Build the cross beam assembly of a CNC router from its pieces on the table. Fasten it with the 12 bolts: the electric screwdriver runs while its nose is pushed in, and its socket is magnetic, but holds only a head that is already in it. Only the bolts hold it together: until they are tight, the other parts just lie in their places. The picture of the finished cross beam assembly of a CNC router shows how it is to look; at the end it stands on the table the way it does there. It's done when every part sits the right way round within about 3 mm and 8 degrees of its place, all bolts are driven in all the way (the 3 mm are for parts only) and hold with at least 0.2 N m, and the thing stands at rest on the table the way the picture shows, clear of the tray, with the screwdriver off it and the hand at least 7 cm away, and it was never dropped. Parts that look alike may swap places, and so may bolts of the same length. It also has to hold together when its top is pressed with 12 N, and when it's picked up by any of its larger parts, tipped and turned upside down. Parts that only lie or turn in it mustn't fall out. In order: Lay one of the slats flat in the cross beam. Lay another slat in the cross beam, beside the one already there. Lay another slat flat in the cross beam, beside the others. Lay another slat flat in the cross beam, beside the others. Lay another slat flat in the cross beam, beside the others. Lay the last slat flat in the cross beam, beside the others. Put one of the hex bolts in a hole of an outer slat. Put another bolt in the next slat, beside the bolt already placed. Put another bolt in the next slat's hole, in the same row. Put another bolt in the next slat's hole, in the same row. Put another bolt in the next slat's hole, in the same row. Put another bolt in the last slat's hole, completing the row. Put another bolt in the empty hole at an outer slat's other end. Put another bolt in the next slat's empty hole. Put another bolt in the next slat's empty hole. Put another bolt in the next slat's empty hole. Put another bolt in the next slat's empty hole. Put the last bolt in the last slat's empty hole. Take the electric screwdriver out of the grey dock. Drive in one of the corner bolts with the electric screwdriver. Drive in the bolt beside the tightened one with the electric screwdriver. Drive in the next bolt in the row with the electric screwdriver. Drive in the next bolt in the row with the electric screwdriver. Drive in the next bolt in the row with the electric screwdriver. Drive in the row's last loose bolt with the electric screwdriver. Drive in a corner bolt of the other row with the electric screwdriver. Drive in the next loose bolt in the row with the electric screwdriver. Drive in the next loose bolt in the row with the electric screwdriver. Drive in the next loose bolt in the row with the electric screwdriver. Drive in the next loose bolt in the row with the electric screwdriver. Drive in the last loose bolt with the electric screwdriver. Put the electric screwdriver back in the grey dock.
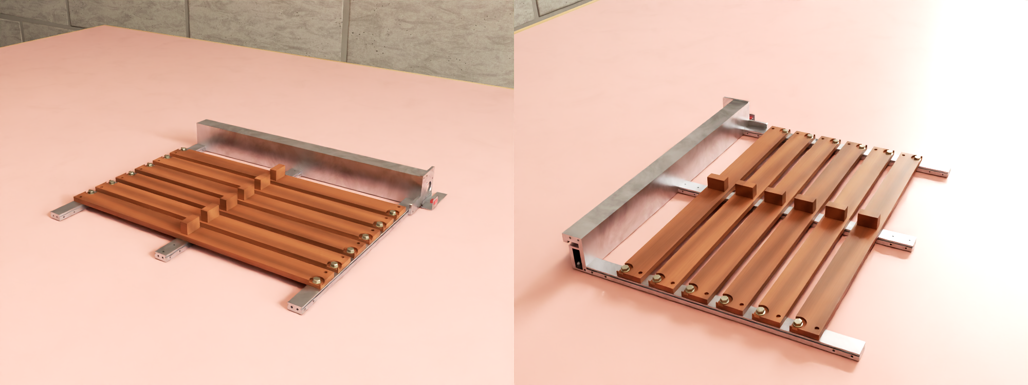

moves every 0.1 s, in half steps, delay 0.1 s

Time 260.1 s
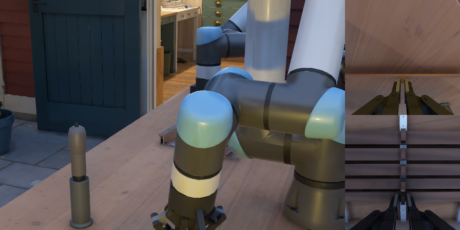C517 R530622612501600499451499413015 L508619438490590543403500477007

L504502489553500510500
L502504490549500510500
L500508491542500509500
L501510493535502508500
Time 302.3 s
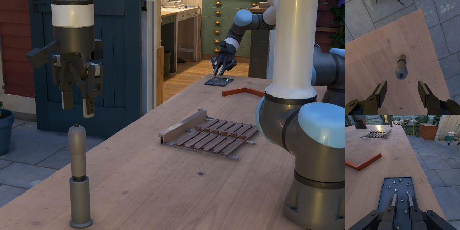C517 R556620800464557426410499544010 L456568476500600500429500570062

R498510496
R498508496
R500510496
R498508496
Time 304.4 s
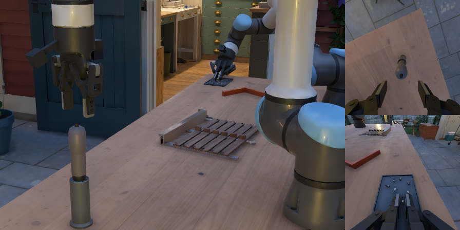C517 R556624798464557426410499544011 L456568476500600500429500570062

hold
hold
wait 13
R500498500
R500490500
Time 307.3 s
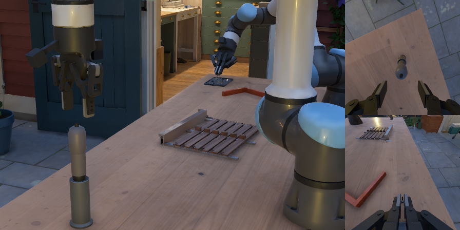C517 R553611765466567434410499544006 L456568476500600500429500570062

R490496394516500492500
R491498396516502492500
R492500398518502491500
R492500398518500491500
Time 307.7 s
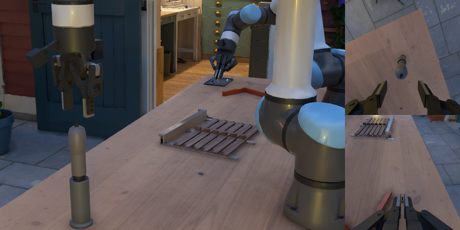C517 R550611742471576442410500545006 L456568476500600500429500570062

R491498396518500491500
R491498396518502491500
R493500395518502491500
R492500393518500491500
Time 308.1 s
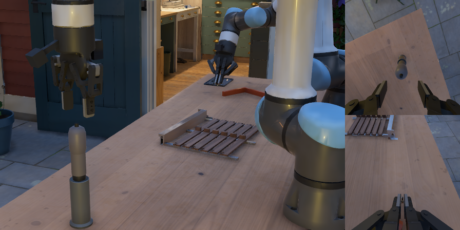C517 R548611719476585454411500545006 L456568476500600500429500570062

R491500392520500491500
R490500394520502491500
R489500392520502491500
R488500395518500491500
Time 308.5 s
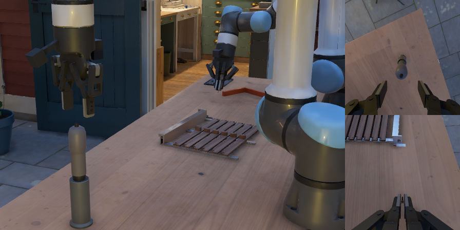C517 R547611696483593467411500546006 L456568476500600500429501570062

R489498397518500491500
R490500399517502490500
R492500398517502490500
R493500395518500491500
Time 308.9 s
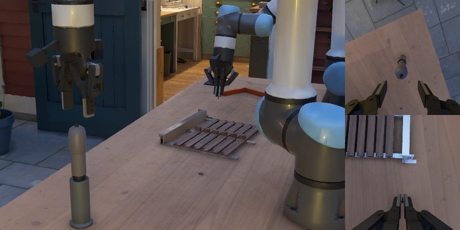C517 R544611670491598483412501547006 L456568476500600500429501570062

R492500393518500491500
R494500394517500490500
R497500395517500490500
R494500392518500491500
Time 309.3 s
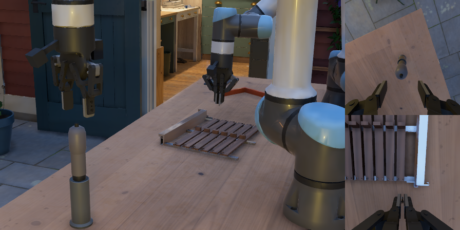C517 R543611650498600495412501547006 L456568476500600500429501570062

R492500393516502492500
R494500392515502491500
R492498393515500491500
R489496397515500491500
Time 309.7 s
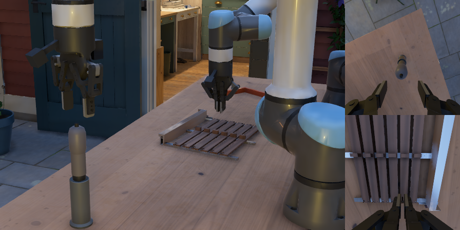C517 R542611627505599509412500548006 L456568476500600500429501570062

R488496395514500491500
R489498392514500491500
R491498392512502492500
R492498393512502492500
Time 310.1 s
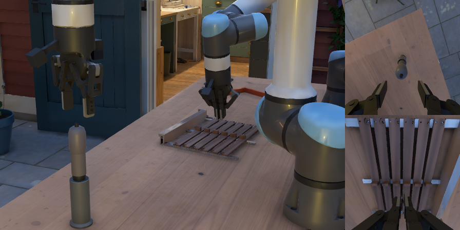C517 R539610604512597521412500548006 L456568476500600500429501570062

R493498395512500492500
R493502400510500493500
R492506404508500494500
R492512418506500495500
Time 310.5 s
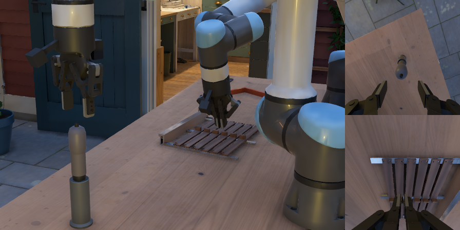C517 R538610581517594530413501549006 L456568476500600500429501570062

R494518436505500497500
R495526456
R498530472
R499524489
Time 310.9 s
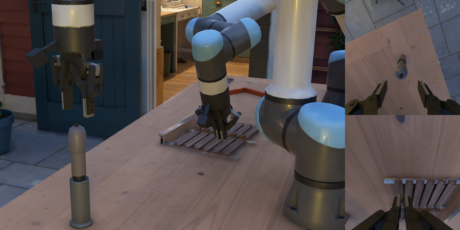C517 R536614566519592534413500549005 L456568476500600500429500570062

R499514498
hold
hold
hold
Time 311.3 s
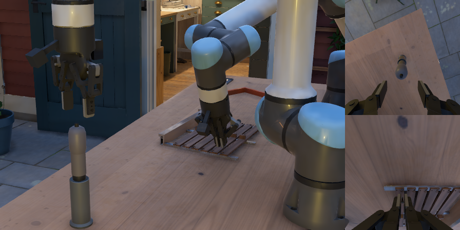C517 R536617565519592533413501549005 L456568476500600500429500570062

R500500500
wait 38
R500502500
R499508498
R497512499
R498512501
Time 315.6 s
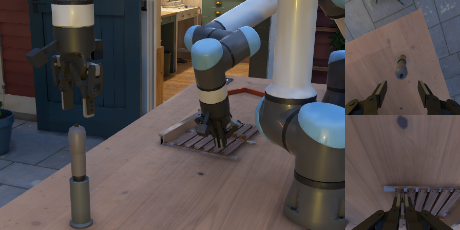C517 R536619565519592533413501549005 L456568476500600500429500570062

R500512500
R499512498
R499510498
R500508500
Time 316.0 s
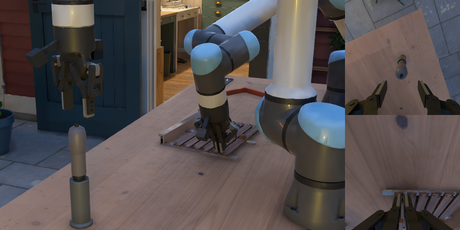C517 R536621565519592533413501549005 L456568476500600500429500570062

R500506500
hold
R500502500
hold
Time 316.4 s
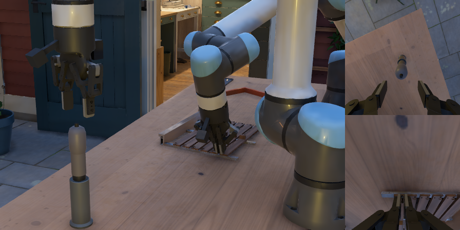C517 R536622565519592533413501549005 L456568476500600500429500570062

R501502502
R501502502
R500502500
R499504498
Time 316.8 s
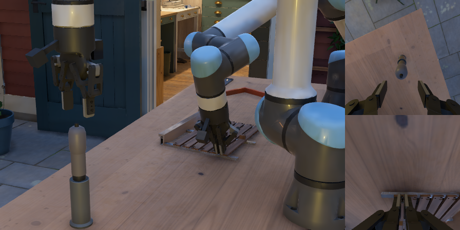C517 R536622565519592533413501549005 L456568476500600500429500570062

hold
R500504500
R500504500
hold
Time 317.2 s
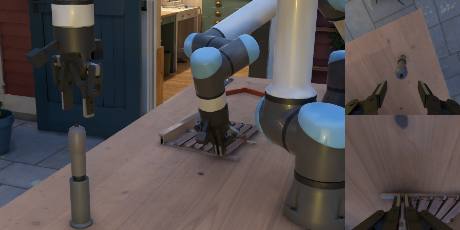C517 R536623565519592533413501549005 L456568476500600500429500570062

hold
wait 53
R500500500500502500514
R500500500500502500506
hold
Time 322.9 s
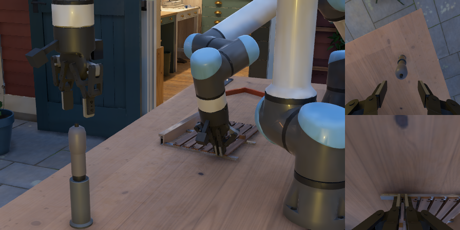C517 R536623565519592533413501549014 L456568476500600500429500570062

hold
R500496500
R502488499
R502482499
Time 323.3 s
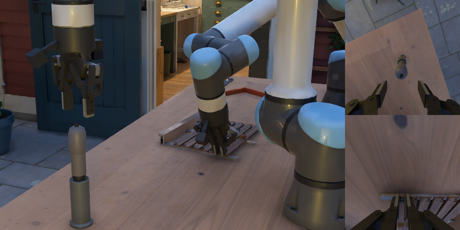C517 R536623565520592533413501549012 L456568476500600500429500570062

R500478500
R501470513
R502460532498502501500
R506460559496506502500
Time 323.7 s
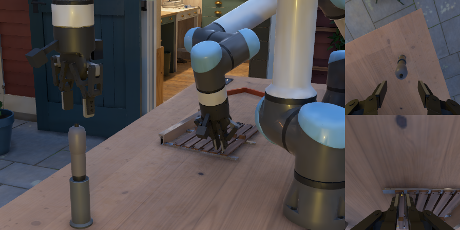C517 R536618566519592533413501549012 L456568476500600500429500570062

R511472583493510503500
R512484600491512504500
R512492605490514507500
R511496608489516510500
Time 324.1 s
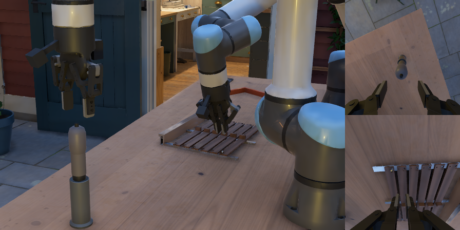C517 R538612582519594527416501555012 L456568476500600500429500570062

R508498607489516510500
R508498607489518510500
R509498608487518510500
R509498608488520512508
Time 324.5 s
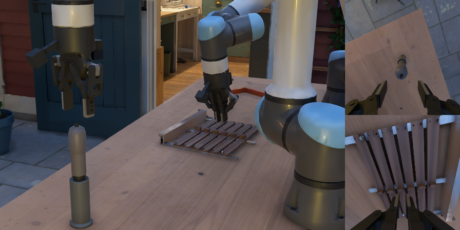C517 R540612606515597517424501565012 L456568476500600500429500570062

R508500607488520512500
R510502606488522512500
R510502606489522514500
R509502604490522516500
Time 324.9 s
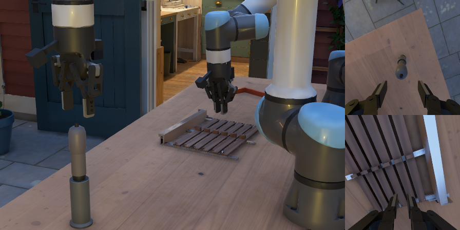C517 R542612632506600503437501577020 L456568476500600500429500570062

R507500605491524518500
R507500605491524518500
R511500608491524518500
R511500608491524519500
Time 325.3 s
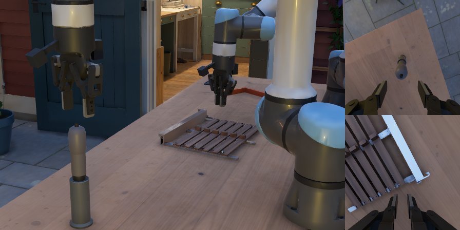C517 R544612652495600496449501586020 L456568476500600500429500570062

R510500606491524519500
R510500606493524519500
R509500608494526520500
R509502608495526522500
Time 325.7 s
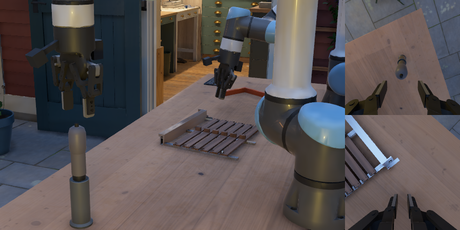C517 R546612675479597491465501594020 L456568476500600500429500570062

R511504608497526521500
R508504607499526521500
R506504608499526521500
R506504608499524521500
